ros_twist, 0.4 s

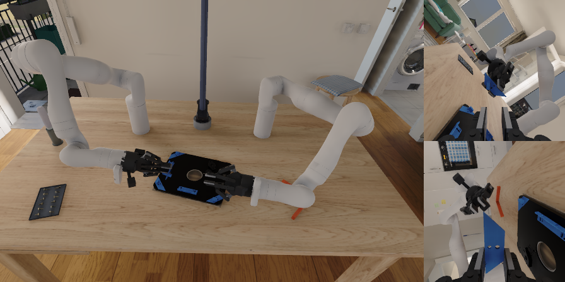R 481 -123 153, 0 98 -21, -13 -21 -97, 21. L 531 50 154, -17 -99 3, -57 12 82, 18. Camera 1072 28 783, -77 2 -64, 0 100 4

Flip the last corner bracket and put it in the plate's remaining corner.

right_twist: {linear: {x: 0.022, y: 0.164, z: 0.020}, angular: {x: 0.39, y: 0.10, z: -0.01}}
right_gripper: {position: 0.000}
left_twist: {linear: {x: -0.001, y: -0.015, z: -0.001}, angular: {x: 0.00, y: 0.00, z: 0.00}}
left_gripper: {position: 0.018}
